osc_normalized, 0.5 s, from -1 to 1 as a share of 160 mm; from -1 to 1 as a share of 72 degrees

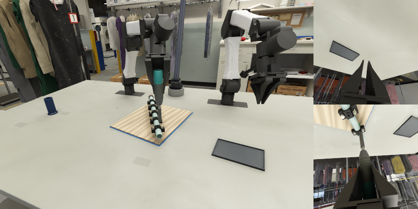R 453 63 186, 67 24 -70, -34 94 0, 31. L 313 402 128, 40 13 -91, -31 95 0, 12. Camera 971 268 381, -84 -35 -41, -37 93 -4

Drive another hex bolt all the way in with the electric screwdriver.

[-0.228, -0.334, 0.028, 0.031, -0.054, -0.173, 0.45, 0.000, 0.000, 0.000, 0.000, 0.000, 0.000, 0.67]
